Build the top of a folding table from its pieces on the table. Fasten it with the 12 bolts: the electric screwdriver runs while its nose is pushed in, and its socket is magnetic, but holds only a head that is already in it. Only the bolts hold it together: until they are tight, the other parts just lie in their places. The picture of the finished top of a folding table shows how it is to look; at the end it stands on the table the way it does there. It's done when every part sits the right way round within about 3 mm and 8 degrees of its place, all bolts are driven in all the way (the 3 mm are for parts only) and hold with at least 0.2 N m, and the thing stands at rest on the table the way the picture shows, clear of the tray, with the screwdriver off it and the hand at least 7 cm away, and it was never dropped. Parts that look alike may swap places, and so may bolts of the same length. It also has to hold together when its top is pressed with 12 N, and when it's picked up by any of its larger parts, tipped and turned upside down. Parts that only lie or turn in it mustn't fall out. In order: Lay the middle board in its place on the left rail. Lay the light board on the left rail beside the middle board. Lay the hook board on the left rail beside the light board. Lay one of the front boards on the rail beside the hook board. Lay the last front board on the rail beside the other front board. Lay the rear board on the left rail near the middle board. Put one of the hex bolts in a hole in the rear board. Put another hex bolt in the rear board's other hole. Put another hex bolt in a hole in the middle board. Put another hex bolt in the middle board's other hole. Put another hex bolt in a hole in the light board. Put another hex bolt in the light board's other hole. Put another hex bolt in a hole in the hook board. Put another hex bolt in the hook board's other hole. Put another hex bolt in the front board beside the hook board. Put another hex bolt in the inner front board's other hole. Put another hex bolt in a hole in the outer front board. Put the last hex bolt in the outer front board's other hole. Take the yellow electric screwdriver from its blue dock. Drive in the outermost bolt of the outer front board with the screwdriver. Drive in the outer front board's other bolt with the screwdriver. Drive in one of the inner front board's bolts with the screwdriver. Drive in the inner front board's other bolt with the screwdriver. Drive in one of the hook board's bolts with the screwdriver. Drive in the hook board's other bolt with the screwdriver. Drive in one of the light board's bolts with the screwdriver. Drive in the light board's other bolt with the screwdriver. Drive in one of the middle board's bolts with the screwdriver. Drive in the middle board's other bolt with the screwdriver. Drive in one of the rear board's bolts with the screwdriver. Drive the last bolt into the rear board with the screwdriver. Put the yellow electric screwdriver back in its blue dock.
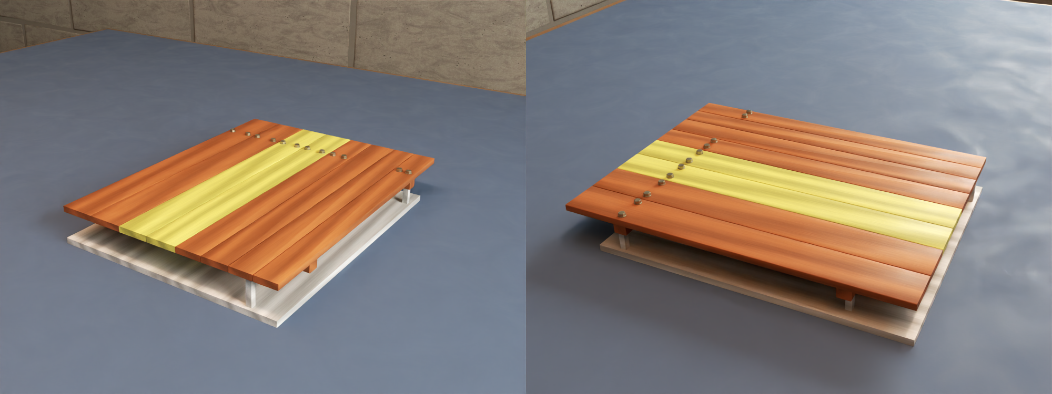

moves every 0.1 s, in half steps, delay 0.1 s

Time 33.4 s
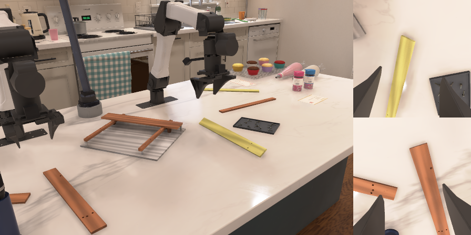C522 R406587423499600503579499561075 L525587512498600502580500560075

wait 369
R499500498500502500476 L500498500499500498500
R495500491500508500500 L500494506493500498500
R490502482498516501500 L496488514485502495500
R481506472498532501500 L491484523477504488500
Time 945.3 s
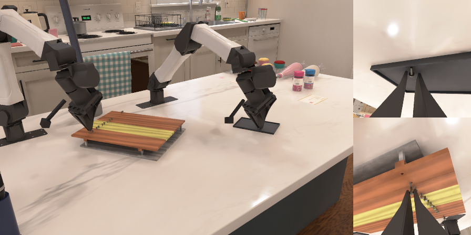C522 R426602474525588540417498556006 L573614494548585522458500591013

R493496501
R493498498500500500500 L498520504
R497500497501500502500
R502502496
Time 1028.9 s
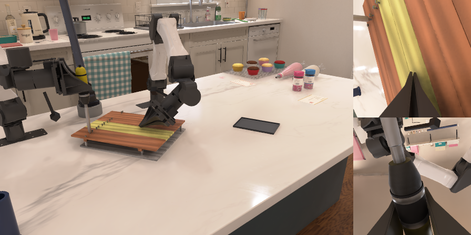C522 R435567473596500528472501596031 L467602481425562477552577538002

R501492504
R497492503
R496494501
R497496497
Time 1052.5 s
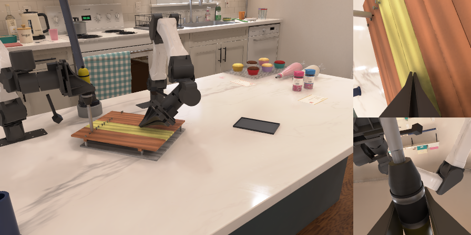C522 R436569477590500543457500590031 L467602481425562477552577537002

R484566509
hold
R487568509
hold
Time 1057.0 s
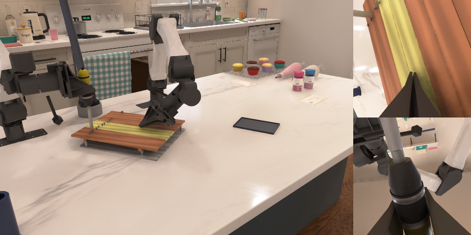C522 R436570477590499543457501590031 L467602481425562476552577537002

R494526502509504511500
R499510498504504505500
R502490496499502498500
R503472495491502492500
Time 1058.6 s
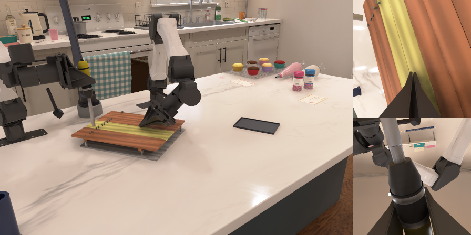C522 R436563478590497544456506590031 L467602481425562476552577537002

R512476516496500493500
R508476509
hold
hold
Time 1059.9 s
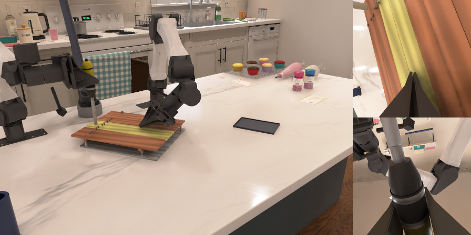C522 R438564483590499544456502590031 L467602481425562476552577537002

hold
R506474498494502490500
R506480498
R506484498
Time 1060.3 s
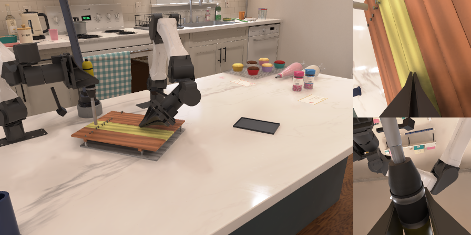C522 R438564483590499544456502590031 L467602481425562476552577537002

R505490496493500492500
R506492498495500494500
R504494499496500493500
R505492496496502493500
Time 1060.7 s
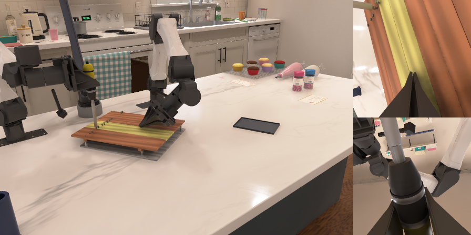C522 R438567483590501544456501590031 L467602481425562476552577537002

R503494497
R502496496497502497500
R502496496499500498500
hold
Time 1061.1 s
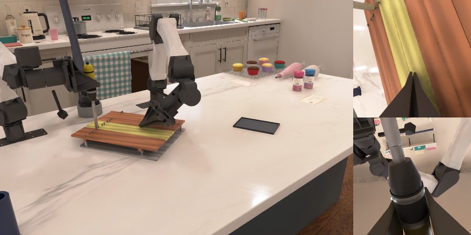C522 R438567483590500544456502590031 L467602481425562476552577537002

R503496500
R503496503
R498498501
R493498501
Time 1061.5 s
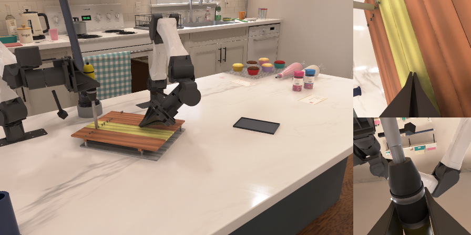C522 R438567483590500544456501590031 L467602481425562476552577537002

R492498499
R495498497
R502498493
R506498495
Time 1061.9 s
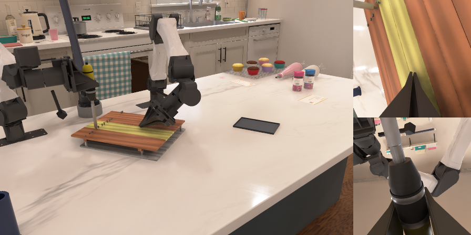C522 R437567482590500544456502590031 L467602481425562476552577537002

R509498498
R507494502
R503494503
R498494504
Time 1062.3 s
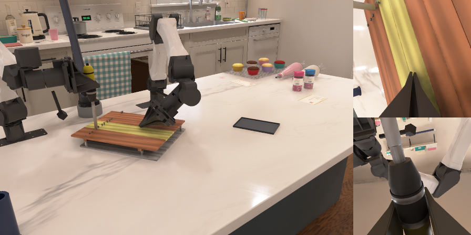C522 R438568482590500544456501590031 L467602481425562476552577537002

R497494500
R499496496
R500496497
R502496496499500498500
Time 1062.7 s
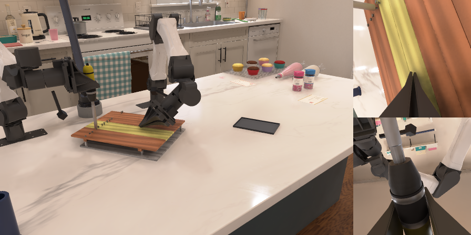C522 R438568482590500544456501590031 L467602481425562476552577537002

R502496496
hold
hold
hold
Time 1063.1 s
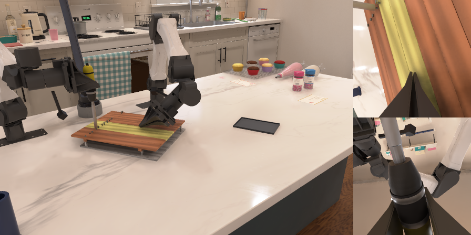C522 R438568482590500544456501590031 L467602481425562476552577537002

hold
hold
hold
hold
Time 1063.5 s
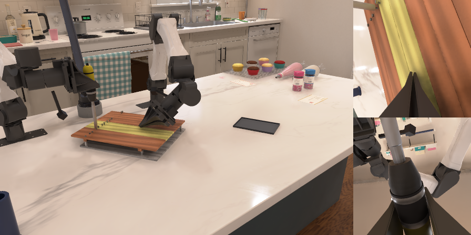C522 R438568482590500544456501590031 L467602481425562476552577537002

hold
hold
R500498497
R500502497500500500500
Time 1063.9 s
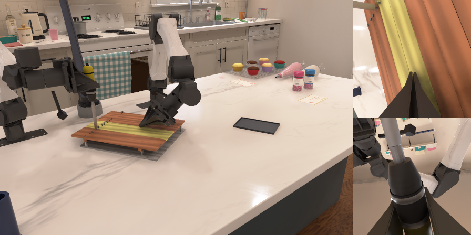C522 R438568482590500544456501590031 L467602481425562476552577537002

R497510497503500503500
R496522498505500509500
R493534501508502512500
R490550503511502519500
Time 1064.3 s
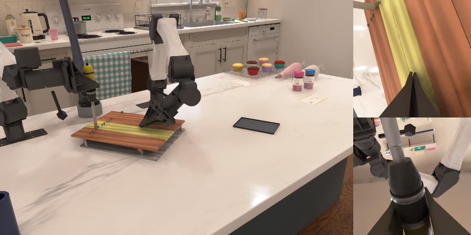C522 R438568482590500544456501590031 L467602481425562476552577537002

R487564506514500522500
R484572506517500525500
R482576510519502528500
R482574510518502530500
R482576510
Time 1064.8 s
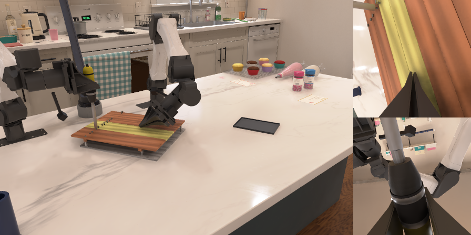C522 R438569482590500544456500590031 L467602481425562476552577537002

hold
R481576508
hold
R484578512
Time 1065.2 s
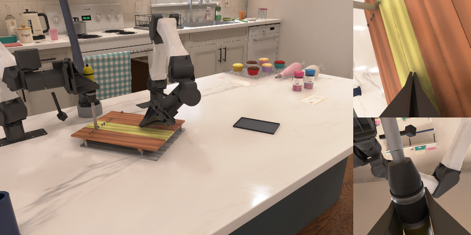C522 R438569482590500544456501590031 L467602481425562476552577537002

hold
hold
hold
R482576510
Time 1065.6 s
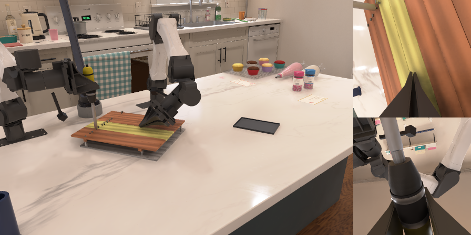C522 R438569482590500544456500590031 L467602481425562476552577537002

hold
R482578507
hold
hold
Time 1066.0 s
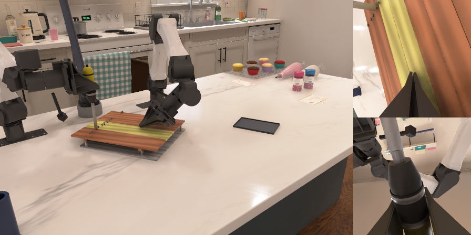C522 R438570482590500544456500590031 L467602481425562476552577537002

hold
R482576510
hold
hold
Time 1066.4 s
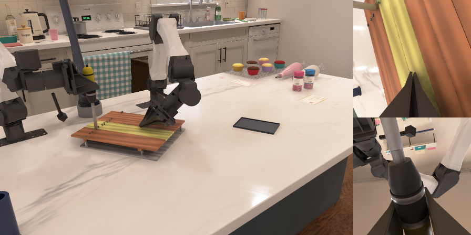C522 R438570482590500544456500590031 L467602481425562476552577537002

hold
R484576512
hold
R482576510
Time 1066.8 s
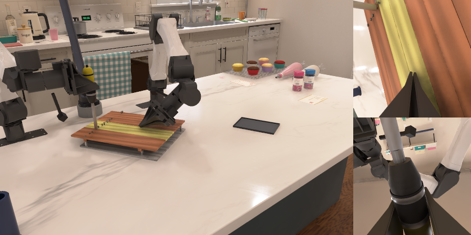C522 R438570482590500544456500590031 L467602481425562476552577537002

hold
hold
hold
hold
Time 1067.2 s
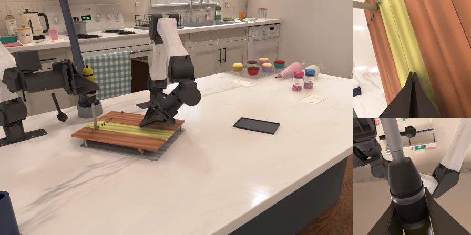C522 R438570482590500544456500590031 L467602481425562476552577537002

hold
hold
R482578510
hold
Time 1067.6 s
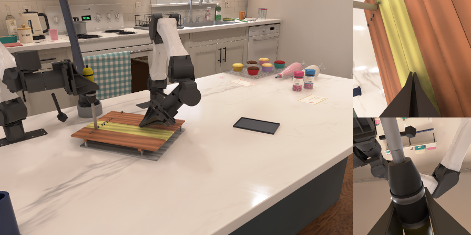C522 R438570482590500544456500590031 L467602481425562476552577537002

hold
hold
hold
hold
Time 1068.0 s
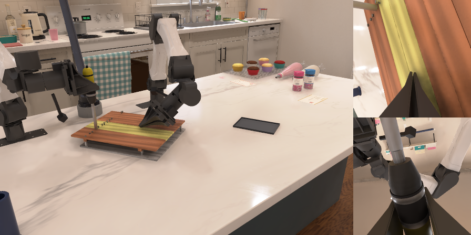C522 R438570482590500544456501590031 L467602481425562476552577537002

hold
hold
hold
hold
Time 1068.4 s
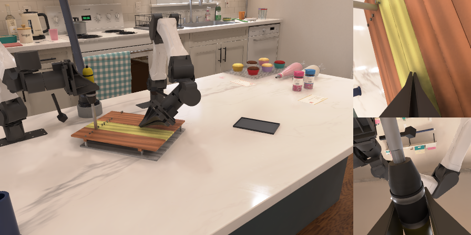C522 R438570482590500544456501590031 L467602481425562476552577537002

hold
hold
hold
hold
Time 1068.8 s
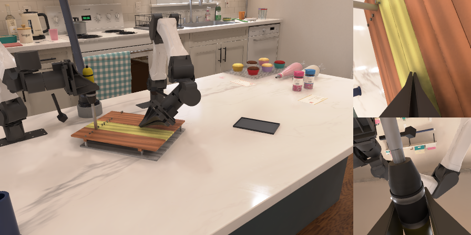C522 R438570483590500544456501590031 L467602481425562476552577537002

hold
hold
hold
hold
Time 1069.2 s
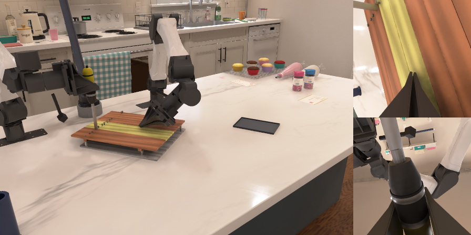C522 R438570483590500544456501590031 L467602481425562476552577537002

hold
R485568507516502528500
R487554506515502524500
R491540502510502518500
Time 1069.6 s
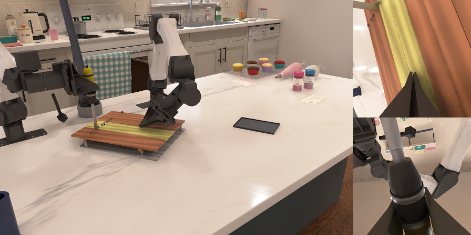C522 R437570482590499544456502590031 L467602481425562476552577537002

R495518504505500509500
R500496500498500501500
R505474496495502494500
R509460495490502488500
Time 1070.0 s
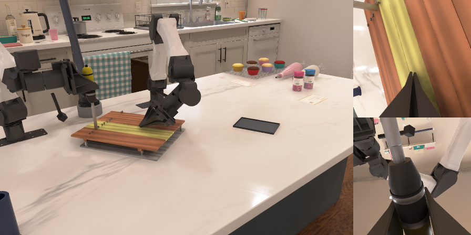C522 R437569483590499544456503590031 L467602481425562476552577537002

R509446492487502482500
R511436491483502477500
R511426491482502473500
R511420491481502472500
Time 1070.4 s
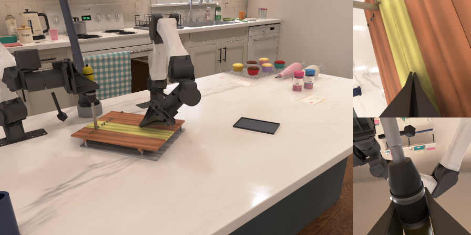C522 R438567482590498544456504590031 L467602481425562476552577537002

R509426492482500473500
R506448495487502482500
R505464503494500490500
R507474505496502495500
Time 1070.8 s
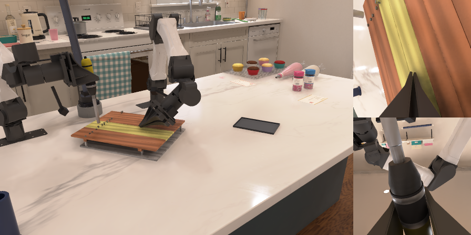C522 R438562482589495544456509589031 L467602481425562476552577537002

R509478511497502497500
R509480513499502496500
R506478510498500494500
R507474505
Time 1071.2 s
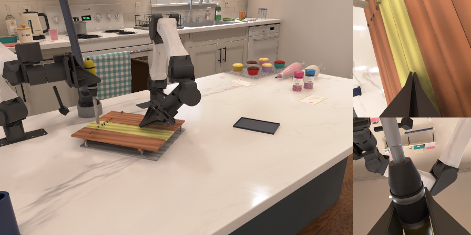C522 R439564485590499544456503590031 L467602481425562476552577537002

R506472500494502490500
hold
hold
hold
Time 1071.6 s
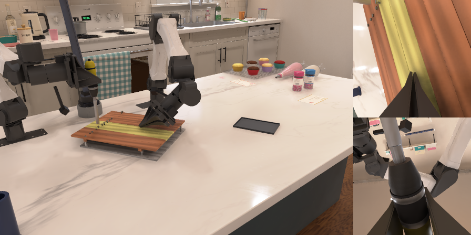C522 R439565485590500544456502590031 L467602481425562476552577537002

hold
hold
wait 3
R506472498
R506478498494502490500
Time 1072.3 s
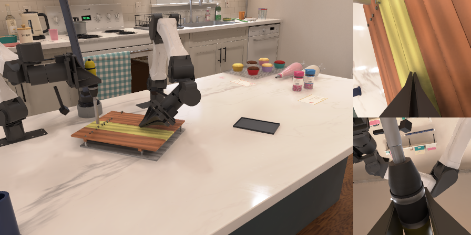C522 R439565485590500544456502590031 L467602481425562476552577537002

R506486498495500491500
R506492498496500493500
R504494499
R504490499495500491500
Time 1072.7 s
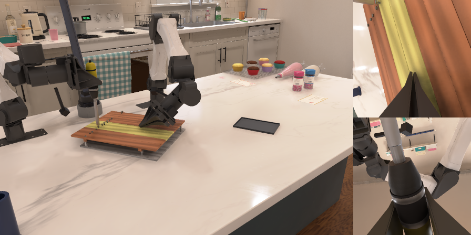C522 R439567486590501544456500590031 L467602481425562476552577537002

R504492499498500494500
R503492497
R503494497
R503494497499500496500
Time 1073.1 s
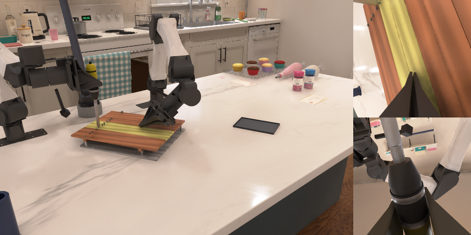C522 R439567485590500544456501590031 L467602481425562476552577537002

R503494497
R504494502
R502494506497500497500
R497494505
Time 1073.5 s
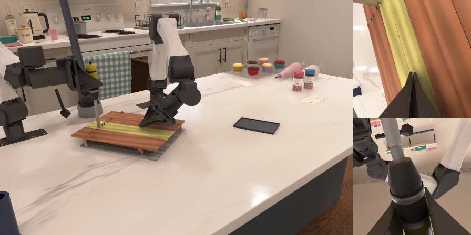C522 R439567485590500544456501590031 L467602481425562476552577537002

R495494504
R494494500
R499494496
R502494493
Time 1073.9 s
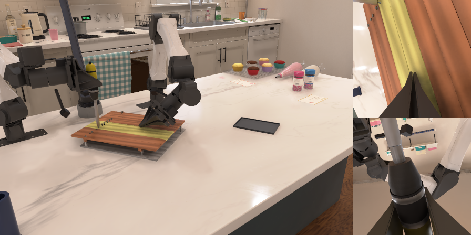C522 R439567485590500543457501590031 L467602481425562476552577537002

R505494496
R507490502
R505492506
R501492504
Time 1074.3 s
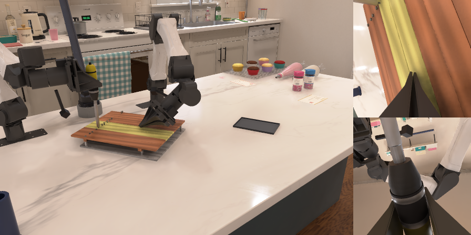C522 R439568485590501544456501590031 L467602481425562476552577537002

hold
R500494500499498498500
R500496497
hold
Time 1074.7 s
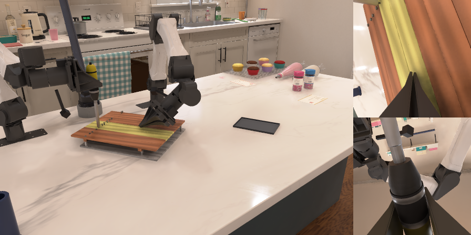C522 R439568485590501543457501590031 L467602481425562476552577537002

hold
hold
hold
hold
hold
